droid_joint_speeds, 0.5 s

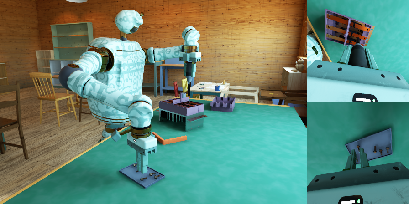R joints 78 72 -86 77 112 -85 148, 476 -536 51, 1 0 -100, -88 48 0, 12. L joints 106 21 -76 97 148 -135 16, 468 61 302, -1 1 -100, 93 -38 -1, 37. Torso joints 275. Base. Camera 800 -1144 445, -41 88 -23, 91 41 -1

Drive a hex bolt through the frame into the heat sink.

[-0.01, -0.01, 0.00, -0.01, 0.00, 0.01, 0.00, 0.89, -0.02, -0.67, 0.06, -0.64, -0.14, -0.10, -0.29, 0.76, 0.003, 0.000, 0.000, 0.000]
